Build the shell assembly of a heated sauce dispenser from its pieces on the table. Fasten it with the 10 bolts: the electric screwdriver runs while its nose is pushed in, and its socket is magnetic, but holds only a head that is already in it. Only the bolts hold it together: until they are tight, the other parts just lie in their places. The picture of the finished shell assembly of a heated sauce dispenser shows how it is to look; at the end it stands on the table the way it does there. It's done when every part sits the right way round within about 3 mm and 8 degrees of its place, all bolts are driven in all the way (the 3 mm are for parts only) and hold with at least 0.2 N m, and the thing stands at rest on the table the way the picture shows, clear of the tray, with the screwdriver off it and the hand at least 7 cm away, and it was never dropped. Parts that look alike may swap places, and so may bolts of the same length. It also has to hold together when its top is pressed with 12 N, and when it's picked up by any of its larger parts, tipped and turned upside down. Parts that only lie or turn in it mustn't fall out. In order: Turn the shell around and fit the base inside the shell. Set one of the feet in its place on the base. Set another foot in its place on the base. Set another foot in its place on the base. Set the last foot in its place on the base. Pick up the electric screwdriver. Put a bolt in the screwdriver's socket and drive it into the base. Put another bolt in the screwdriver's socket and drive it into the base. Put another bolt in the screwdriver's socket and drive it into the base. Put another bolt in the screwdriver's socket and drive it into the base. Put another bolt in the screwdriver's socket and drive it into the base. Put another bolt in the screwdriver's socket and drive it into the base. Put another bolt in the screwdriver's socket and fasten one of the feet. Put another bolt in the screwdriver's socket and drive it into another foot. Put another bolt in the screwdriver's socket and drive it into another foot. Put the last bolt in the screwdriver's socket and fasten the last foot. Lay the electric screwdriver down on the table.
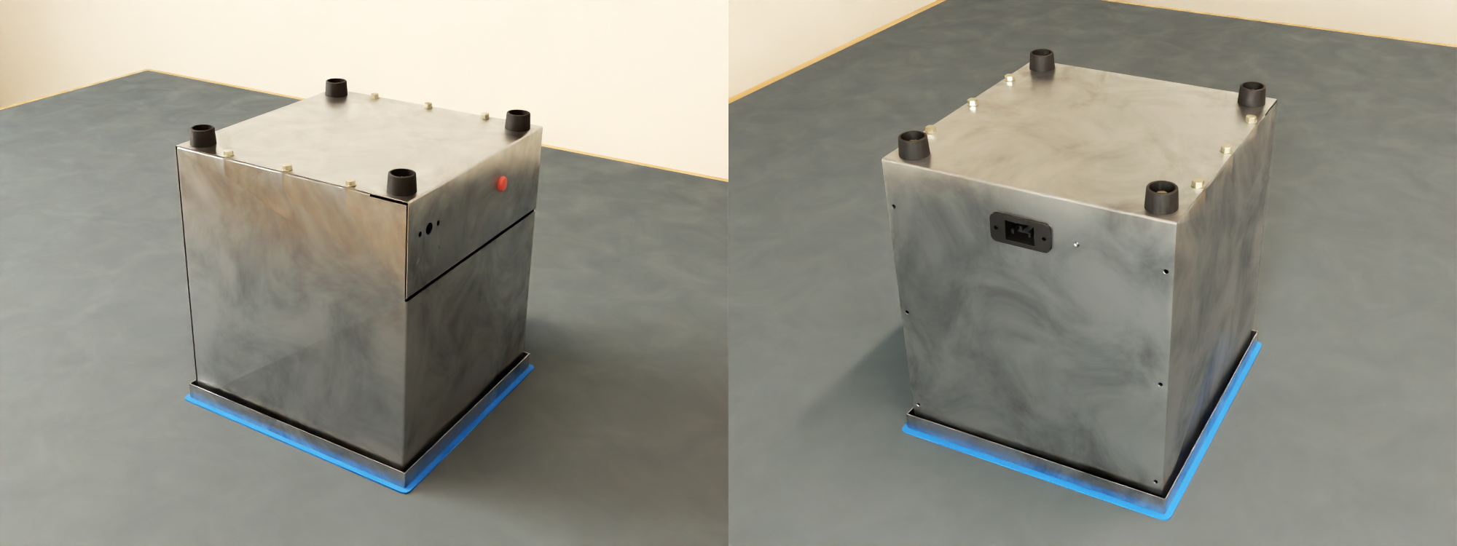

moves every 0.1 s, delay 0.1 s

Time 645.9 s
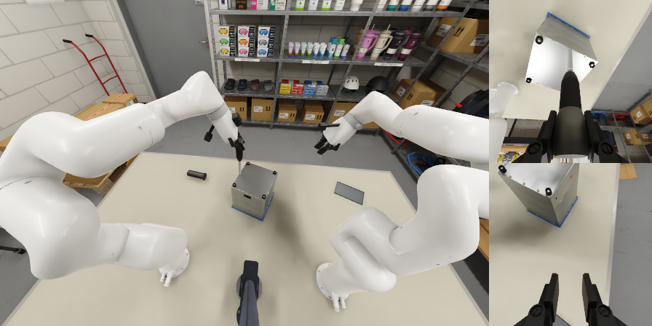C547 R588629396450586497494500600030e600563294 L494608378544590502497499600034e424561279

L500504501
hold
L499504500
hold
L499505500
L500505500
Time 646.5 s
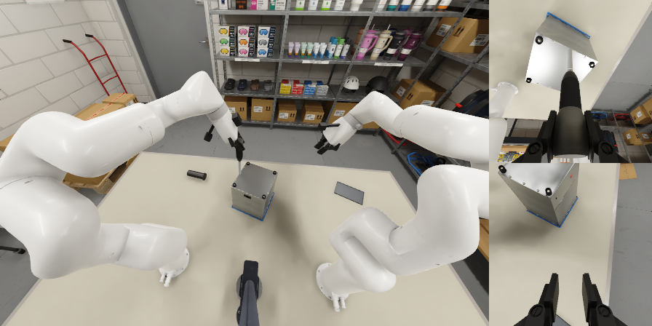C547 R588629396450586497494500600030e600563294 L494608378544590502497500600034e424561279

L501506500
L501506499
hold
hold
hold
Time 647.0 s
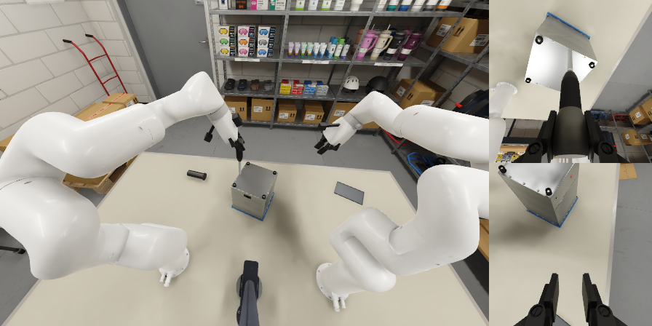C547 R588629396450586497494500600030e600563294 L494608378544590502496499600034e424561279

hold
hold
hold
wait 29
L500504500
L500503500
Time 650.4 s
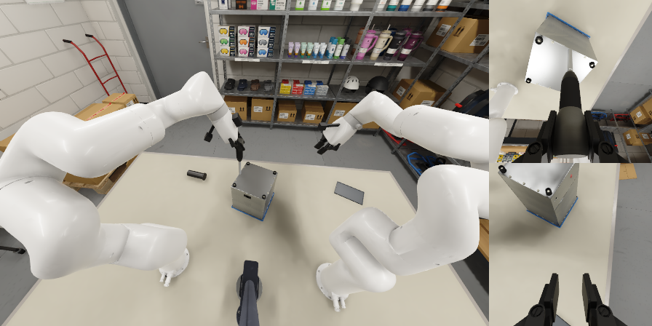C547 R588629396450586497494500600030e600563294 L494608378544590502497499600034e424561279

L500501500
L500498500
L500494500
L500489500
L500481500
